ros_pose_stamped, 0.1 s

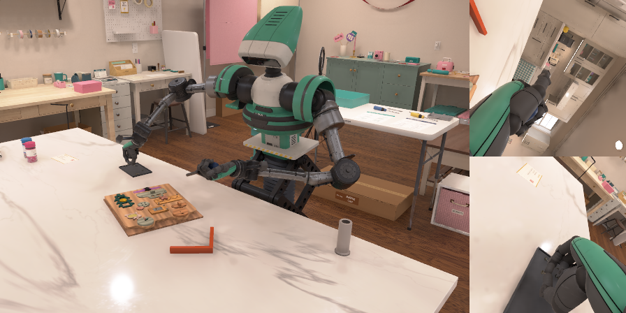R 412 -527 27, -1 -5 -100, -11 -99 5, 0, tips 18 39 106, 19 52 108, 7 44 65, -10 42 58, -21 41 53. L 554 110 272, 54 -39 74, -83 -14 53, 0, tips 55 -100 78, 22 -43 78, 5 -43 79, -11 -35 73, -28 -45 75. Base. Camera 1409 1031 713, -70 -63 -34, -68 74 2
right_pose: {position: {x: 0.4120, y: -0.5272, z: 0.0273}, orientation: {x: 0.998, y: -0.055, z: -0.002, w: 0.024}}
right_gripper: {position: 0.0000}
right_thumb: {thumb_x: 0.0176, thumb_y: 0.0391, thumb_z: 0.1060}
right_index: {index_x: 0.0193, index_y: 0.0520, index_z: 0.1076}
right_middle: {middle_x: 0.0067, middle_y: 0.0438, middle_z: 0.0653}
right_ring: {ring_x: -0.0098, ring_y: 0.0415, ring_z: 0.0583}
right_little: {little_x: -0.0215, little_y: 0.0408, little_z: 0.0530}
left_pose: {position: {x: 0.5541, y: 0.1101, z: 0.2717}, orientation: {x: 0.354, y: 0.052, z: 0.668, w: 0.653}}
left_gripper: {position: 0.0000}
left_thumb: {thumb_x: 0.0553, thumb_y: -0.0995, thumb_z: 0.0780}
left_index: {index_x: 0.0217, index_y: -0.0435, index_z: 0.0784}
left_middle: {middle_x: 0.0047, middle_y: -0.0429, middle_z: 0.0787}
left_ring: {ring_x: -0.0113, ring_y: -0.0348, ring_z: 0.0727}
left_little: {little_x: -0.0284, little_y: -0.0446, little_z: 0.0751}
base: {forward: 0.0000, left: 0.0000, turn_left: 0.000}

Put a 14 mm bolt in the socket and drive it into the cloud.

right_pose: {position: {x: 0.4119, y: -0.5272, z: 0.0274}, orientation: {x: 0.998, y: -0.055, z: -0.002, w: 0.024}}
right_gripper: {position: 0.0001}
right_thumb: {thumb_x: 0.0181, thumb_y: 0.0409, thumb_z: 0.1051}
right_index: {index_x: 0.0202, index_y: 0.0490, index_z: 0.1056}
right_middle: {middle_x: 0.0067, middle_y: 0.0438, middle_z: 0.0661}
right_ring: {ring_x: -0.0099, ring_y: 0.0416, ring_z: 0.0582}
right_little: {little_x: -0.0210, little_y: 0.0408, little_z: 0.0529}
left_pose: {position: {x: 0.5541, y: 0.1101, z: 0.2723}, orientation: {x: 0.354, y: 0.054, z: 0.667, w: 0.653}}
left_thumb: {thumb_x: 0.0552, thumb_y: -0.0995, thumb_z: 0.0780}
left_index: {index_x: 0.0219, index_y: -0.0439, index_z: 0.0763}
left_middle: {middle_x: 0.0048, middle_y: -0.0436, middle_z: 0.0762}
left_ring: {ring_x: -0.0113, ring_y: -0.0358, ring_z: 0.0705}
left_little: {little_x: -0.0285, little_y: -0.0446, little_z: 0.0735}
base: {forward: 0.0001, left: 0.0002, turn_left: 0.000}
